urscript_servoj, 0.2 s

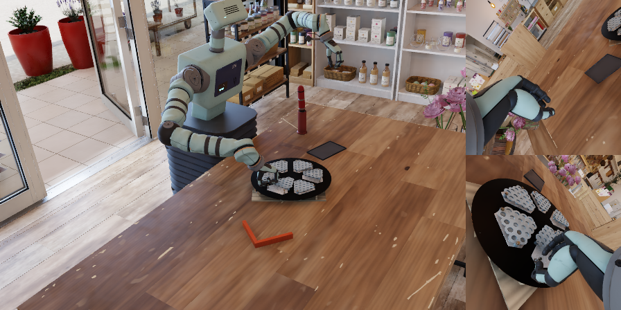R joints 44 70 -37 88 115 -66 -23, 541 -330 39, -2 -3 -100, 57 82 -4, 7, tips 15 25 91, 15 54 92, 5 36 62. L joints 58 106 -28 121 115 -76 55, 469 331 296, 0 0 -100, -98 18 0, 10, tips 13 -27 105, 18 -51 105, 3 -50 105. Torso joints 187. Base. Camera 1396 -1573 1007, -55 68 -48, 80 60 -7
servoj([0.7709, 1.2170, -0.6513, 1.5331, 2.0028, -1.1435, -0.3995]) # right
rq_move(232) # right
set_thumb([0.015, 0.025, 0.091]) # right
set_index([0.015, 0.054, 0.092]) # right
set_middle([0.005, 0.036, 0.062]) # right
servoj([1.0100, 1.8416, -0.4849, 2.1193, 2.0007, -1.3267, 0.9519]) # left
rq_move(222) # left
set_thumb([0.013, -0.027, 0.105]) # left
set_index([0.018, -0.051, 0.105]) # left
set_middle([0.003, -0.050, 0.105]) # left
set_torso([0.187])
set_base([0.000, 0.000, 0.0000])

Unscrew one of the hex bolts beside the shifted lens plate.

servoj([0.7497, 1.2871, -0.7043, 1.6739, 1.7081, -0.9601, 0.0551]) # right
rq_move(231) # right
servoj([1.0105, 1.8396, -0.4855, 2.1181, 1.9995, -1.3282, 0.9523]) # left
rq_move(223) # left
set_thumb([0.013, -0.028, 0.105]) # left
